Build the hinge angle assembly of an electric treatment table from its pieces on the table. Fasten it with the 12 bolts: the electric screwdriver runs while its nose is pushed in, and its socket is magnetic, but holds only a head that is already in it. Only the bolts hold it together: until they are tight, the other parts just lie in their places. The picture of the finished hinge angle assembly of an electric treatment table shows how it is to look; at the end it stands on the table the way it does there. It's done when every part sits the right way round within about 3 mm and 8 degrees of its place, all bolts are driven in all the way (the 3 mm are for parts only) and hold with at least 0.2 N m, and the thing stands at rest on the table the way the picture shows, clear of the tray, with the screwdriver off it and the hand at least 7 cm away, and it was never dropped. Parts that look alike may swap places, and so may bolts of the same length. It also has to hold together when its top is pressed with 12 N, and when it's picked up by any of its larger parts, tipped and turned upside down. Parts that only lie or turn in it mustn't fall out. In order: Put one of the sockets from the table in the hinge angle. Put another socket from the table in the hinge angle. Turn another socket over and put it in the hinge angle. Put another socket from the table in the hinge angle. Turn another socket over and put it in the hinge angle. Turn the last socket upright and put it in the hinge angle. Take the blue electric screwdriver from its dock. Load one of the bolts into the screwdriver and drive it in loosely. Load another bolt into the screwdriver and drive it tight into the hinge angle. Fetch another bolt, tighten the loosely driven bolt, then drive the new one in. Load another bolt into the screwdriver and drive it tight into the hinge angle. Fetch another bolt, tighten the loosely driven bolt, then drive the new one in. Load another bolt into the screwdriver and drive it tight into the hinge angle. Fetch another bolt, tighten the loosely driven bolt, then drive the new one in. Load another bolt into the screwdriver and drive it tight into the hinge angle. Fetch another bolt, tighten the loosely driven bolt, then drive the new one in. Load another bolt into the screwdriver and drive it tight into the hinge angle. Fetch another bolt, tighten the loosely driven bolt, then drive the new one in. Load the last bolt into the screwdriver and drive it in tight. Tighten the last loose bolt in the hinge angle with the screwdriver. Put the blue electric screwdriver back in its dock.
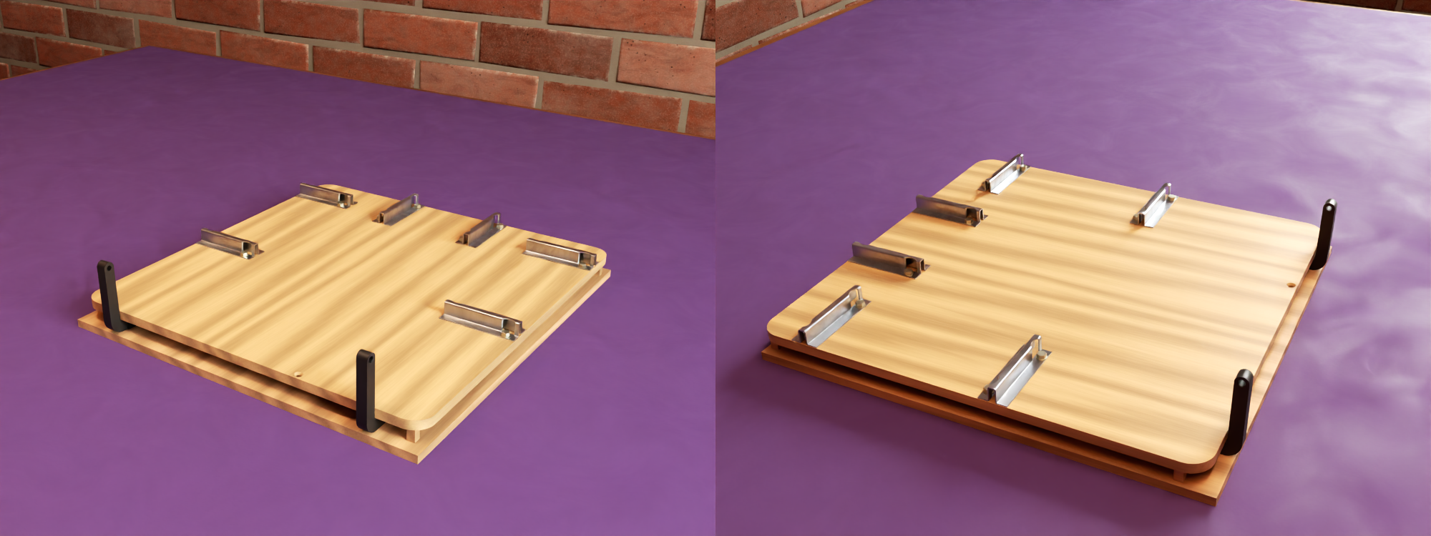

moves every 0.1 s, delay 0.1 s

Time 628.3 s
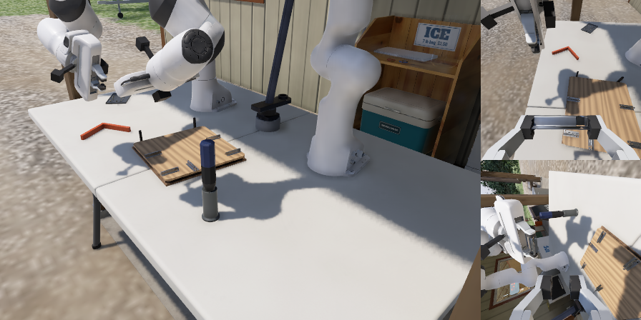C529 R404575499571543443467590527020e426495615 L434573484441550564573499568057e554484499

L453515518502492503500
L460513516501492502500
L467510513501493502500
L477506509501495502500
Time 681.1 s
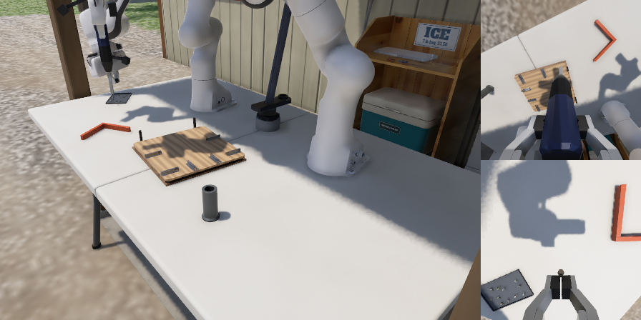C529 R370609619527596489461500408002e445482640 L397548531500600500470500595033e514508509

R513488457494515490500
R513490456493515490500
R514491456492515489500
R514492456491515489500
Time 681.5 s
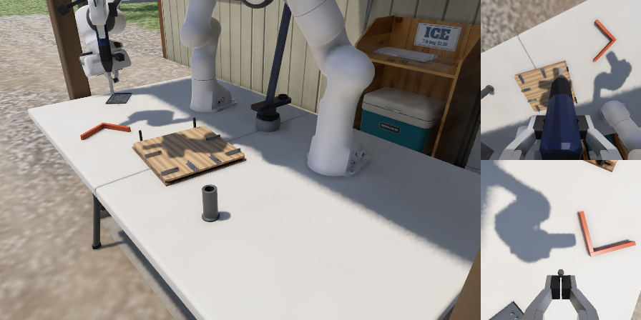C529 R375604601536590474441500419002e448482637 L397548531500600500470500595033e514508509

R513493455490514490500
R513495455489513490500
R513496455488513490500
R513498456488513490500
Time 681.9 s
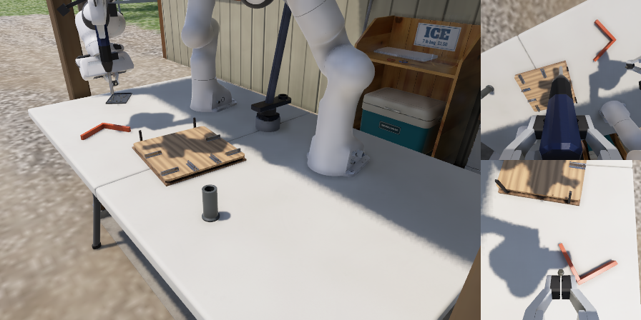C529 R381601583541579455426500433002e447483637 L397548531500600500470500595033e514508509

R513499455487512490500
R513500455486511491500
R513501455486511491500
R513502455486511492500e476506502
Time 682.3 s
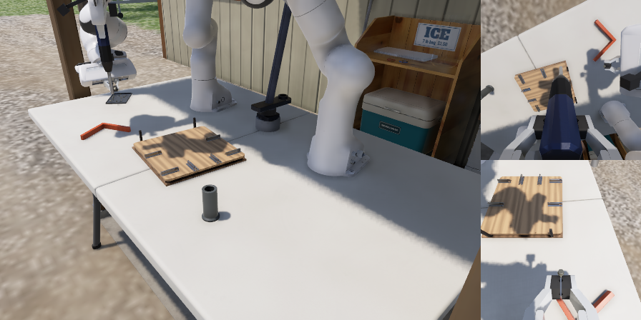C529 R387601564542564435416500446002e441484636 L397548531500600500470500595033e514507509

R513504456485511492500
R512503456484511492500
R512505457484510493500
R511505460485509494500
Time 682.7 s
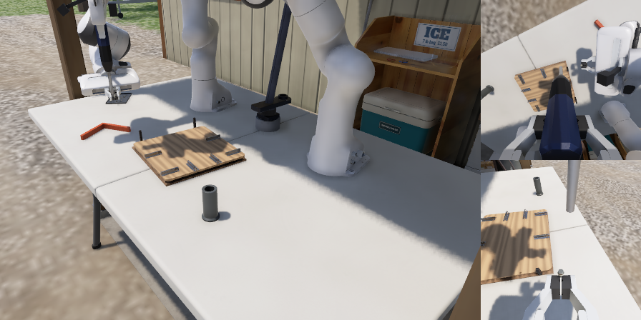C529 R392602545537543418409501459002e430487637 L397548531500600500470500595033e514507509

R510505466487508495500
R507503474490507497500
R504502483494505498500
R502501490496502499500
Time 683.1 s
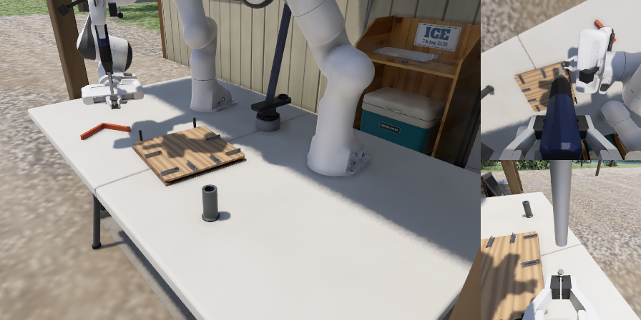C529 R396604533530527408405500469002e417494637 L397548531500600500470500595033e514507509

hold
hold
R500500500
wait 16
L500499500500499500500
L500501500500497500500
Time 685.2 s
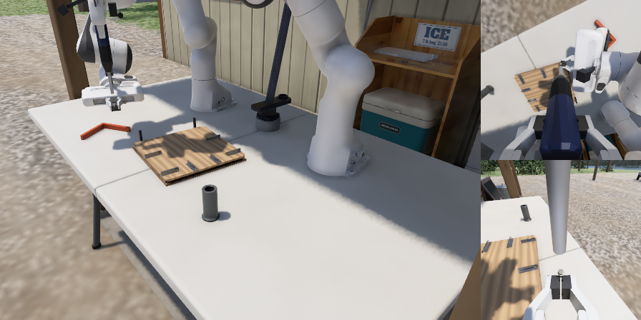C529 R396604531529525408405500470002e415495637 L397548531500600500470500595033e514508509

L500503500500494500500
L500507500500490500500
L500509500500487500500
L500511500500486500500
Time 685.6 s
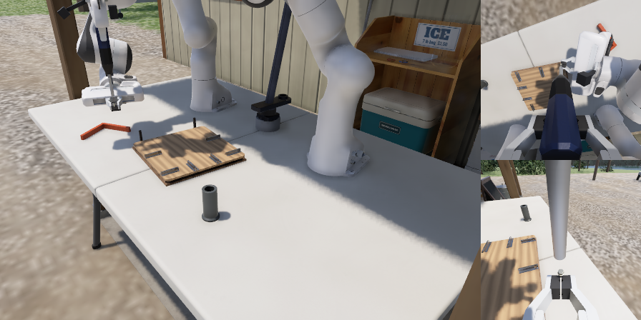C529 R396604531529525408405500470002e415495637 L397550531500600500459500591033e514507509

L500509500500487500500
L500507500500491501500
L500505500500495501500
L500504500500497500500
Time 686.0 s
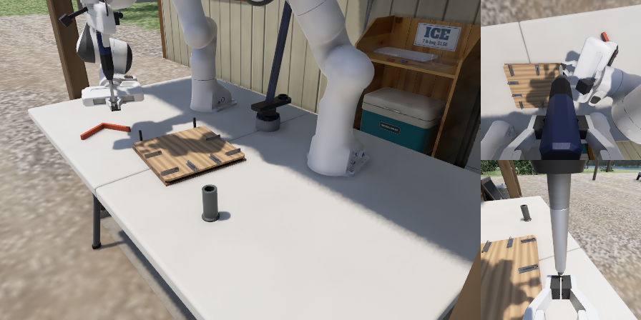C529 R396604531529525408405500470002e415495637 L397554531499600500445499584033e515507509

L500503500
L500502500
L500501500
L500501500
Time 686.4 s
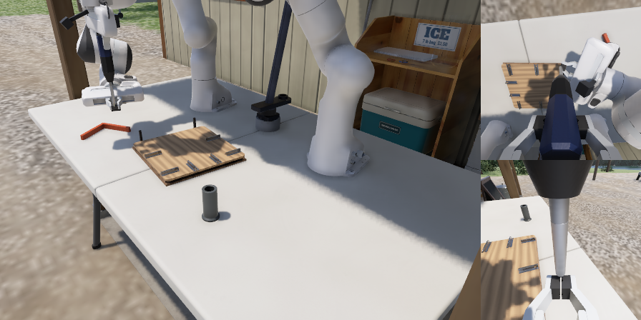C529 R396604531529525408405500470002e415495637 L397556531499600500444499583033e515507509

L500501500
L500500500
hold
R500499500
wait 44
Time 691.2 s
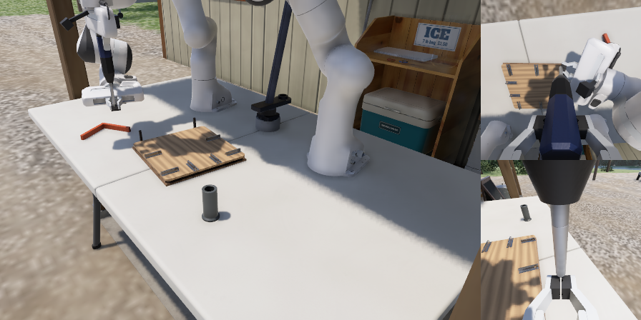C529 R396604531529525408405500470002e415495637 L397557531499600500444500583033e515506509

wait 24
R500500500500500500515
R500500500500500500510
hold
hold
hold
hold
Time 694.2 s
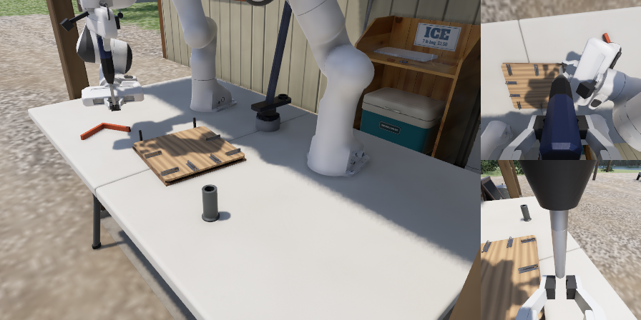C529 R396604531529525408405500470012e415495637 L397557531500600500444500583033e515507509

hold
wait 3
R499499503
R497498509
R493499519502499501497 L501496500
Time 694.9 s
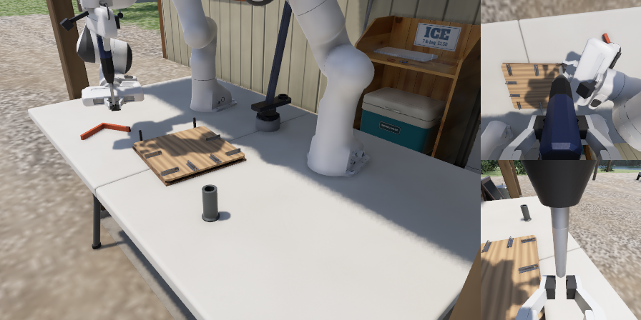C529 R396604531529525408405500470012e415495637 L397557531499600500444499583033e515507509

R488504531505497503506 L503492499500501500500
R484510541508494505500 L510495496500503500500
R481516546510492508500 L522510491500505500500
R480519547511491510500 L532524487500507500500
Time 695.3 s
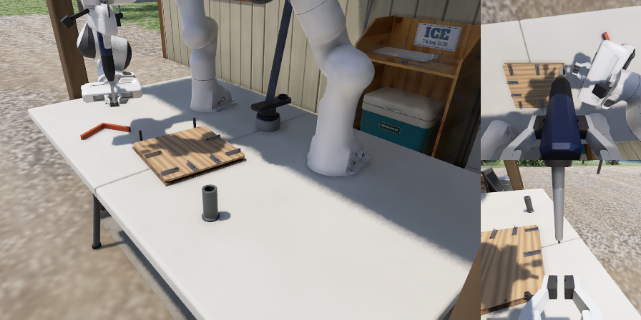C529 R392605543532532411406498466008e420492639 L398555530499600500445499584033e517505508

R480520548512490511500 L538531486500508500500
R481519549511489512500 L541531485500509500500
R481518550511489513500 L542532484500509499500
R482518551511489512500 L540532484500509499500
